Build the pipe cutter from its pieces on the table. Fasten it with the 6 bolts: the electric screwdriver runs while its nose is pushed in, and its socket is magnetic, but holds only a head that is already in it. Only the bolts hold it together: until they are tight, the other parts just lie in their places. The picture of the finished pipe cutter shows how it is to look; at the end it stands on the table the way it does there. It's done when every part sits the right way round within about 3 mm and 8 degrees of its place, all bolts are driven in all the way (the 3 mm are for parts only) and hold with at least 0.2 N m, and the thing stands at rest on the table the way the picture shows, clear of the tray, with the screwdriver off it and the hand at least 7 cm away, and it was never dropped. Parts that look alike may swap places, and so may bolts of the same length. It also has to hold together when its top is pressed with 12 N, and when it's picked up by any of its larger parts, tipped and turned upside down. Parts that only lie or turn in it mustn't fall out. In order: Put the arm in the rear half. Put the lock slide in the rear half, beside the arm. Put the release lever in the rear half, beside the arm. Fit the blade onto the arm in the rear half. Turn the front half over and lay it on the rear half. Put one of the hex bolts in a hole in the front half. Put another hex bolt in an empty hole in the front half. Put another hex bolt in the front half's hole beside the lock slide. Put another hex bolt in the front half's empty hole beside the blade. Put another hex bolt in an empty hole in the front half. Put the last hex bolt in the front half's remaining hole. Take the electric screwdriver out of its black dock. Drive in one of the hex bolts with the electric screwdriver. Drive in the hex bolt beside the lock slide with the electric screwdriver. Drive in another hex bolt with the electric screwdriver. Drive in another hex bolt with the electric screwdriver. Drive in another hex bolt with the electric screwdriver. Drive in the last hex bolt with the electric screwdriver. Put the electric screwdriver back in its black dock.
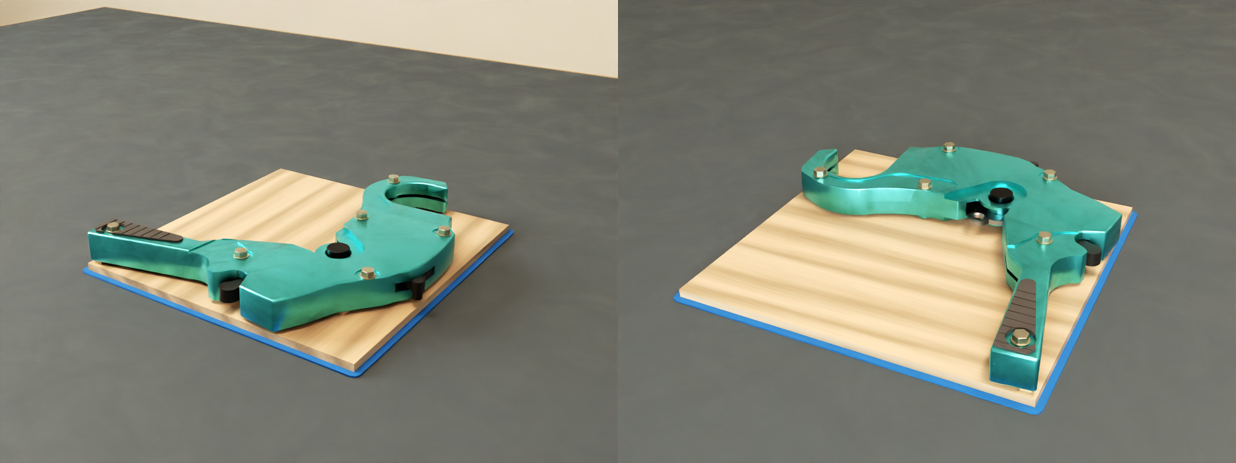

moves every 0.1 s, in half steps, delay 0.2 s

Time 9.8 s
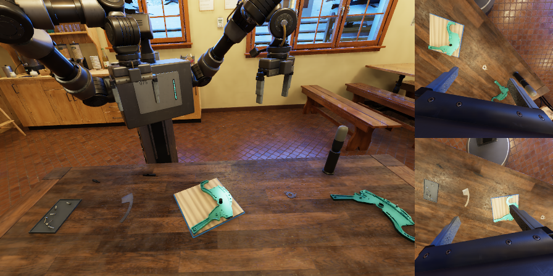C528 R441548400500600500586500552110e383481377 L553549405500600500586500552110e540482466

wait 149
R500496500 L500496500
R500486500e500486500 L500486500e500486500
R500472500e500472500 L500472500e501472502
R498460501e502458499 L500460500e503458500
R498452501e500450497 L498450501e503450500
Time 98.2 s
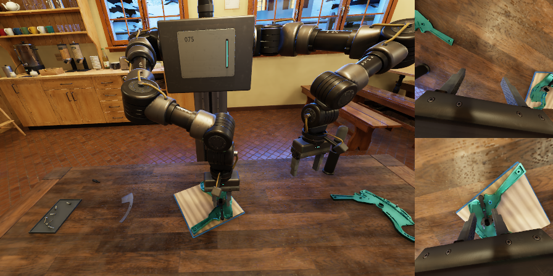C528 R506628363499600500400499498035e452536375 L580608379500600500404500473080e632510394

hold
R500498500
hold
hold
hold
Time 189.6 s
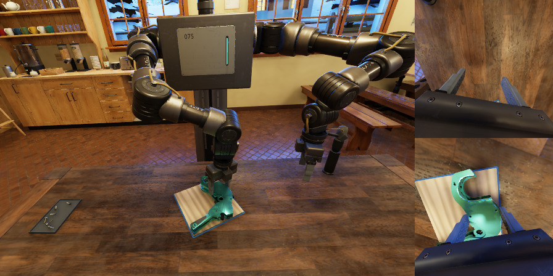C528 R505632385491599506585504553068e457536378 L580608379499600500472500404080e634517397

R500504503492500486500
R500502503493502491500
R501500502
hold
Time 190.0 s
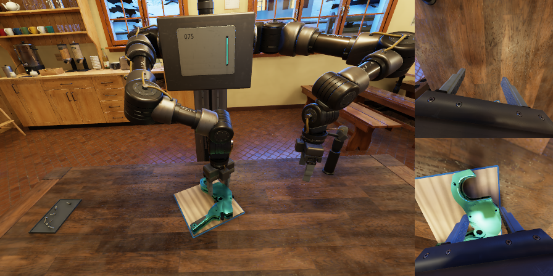C528 R505633386500600500585500553068e451538377 L580608379499600500472500404080e634517397

R501500502
R502502499
hold
hold
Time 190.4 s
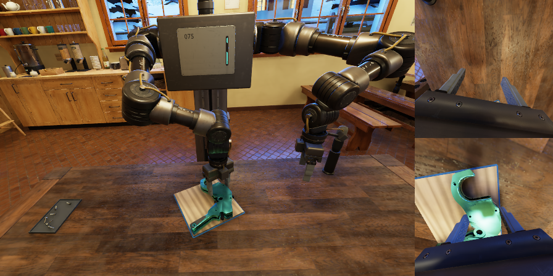C528 R505634386500600499585500552068e451538377 L580608379499600500472500404080e634517397

hold
hold
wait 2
Re471590538
hold
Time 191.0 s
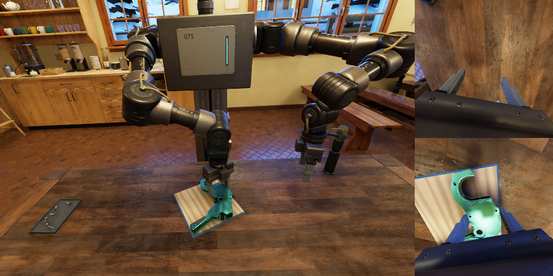C528 R505634386500600500585500552068e451538377 L580608379499600500472500404080e634517397

hold
R501502502
hold
hold
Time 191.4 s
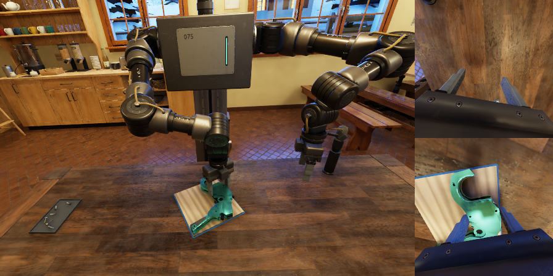C528 R505634386501600499585500552068e447550382 L580608379500600500472500404080e634517397

hold
hold
hold
hold
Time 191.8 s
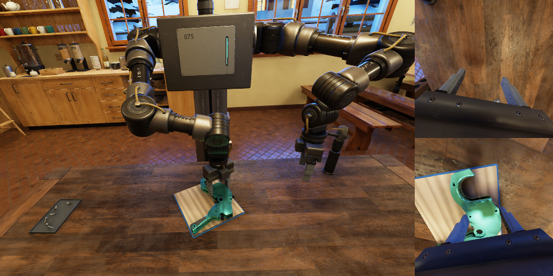C528 R505634386500600499585500552068e447550382 L580608379499600500472500404080e634517397

hold
R501500502502498499500
R501502502504498502500
R503504500504498502500
R503506500
R503506500
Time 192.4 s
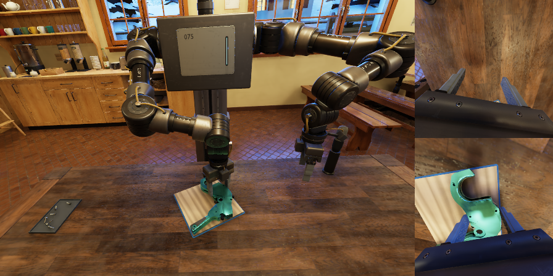C528 R505634386499600501585500553068e449550382 L580608379500600500472500404080e634517397

R501506502502498499500
hold
R501504502502496499500
hold
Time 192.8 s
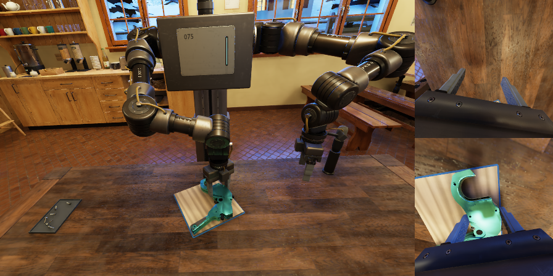C528 R505635386499600501585500553068e448550382 L580608379500600500472500404080e634517397

hold
hold
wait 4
Re497526515
hold
